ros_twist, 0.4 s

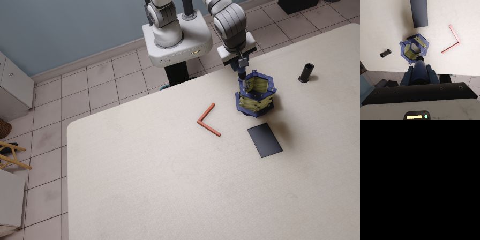R 531 202 332, -14 24 -96, 0 -97 -24, 34. Base. Camera 1062 -42 937, -53 -2 -85, 23 96 -17

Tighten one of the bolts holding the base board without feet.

twist: {linear: {x: -0.014, y: 0.083, z: 0.007}, angular: {x: -0.41, y: -0.30, z: -0.01}}
gripper: {position: 0.020}
cmd_vel: {linear: {x: 0.000, y: 0.000}, angular: {z: 0.000}}
